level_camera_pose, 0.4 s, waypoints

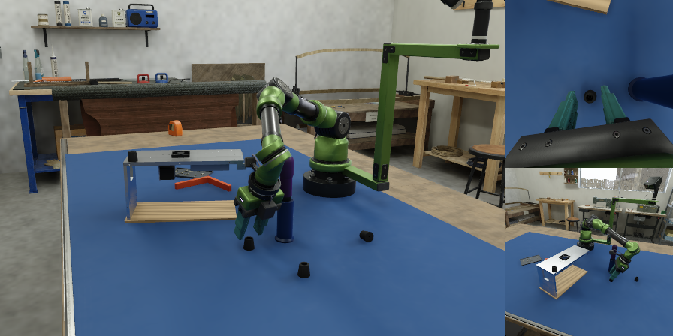R -4 427 984, -22 91 36, 85 0 53, 42. Camera 473, 0 27 96, 100 -1 0
R499607496478591536585500553042

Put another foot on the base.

R499613496477591536585500553042
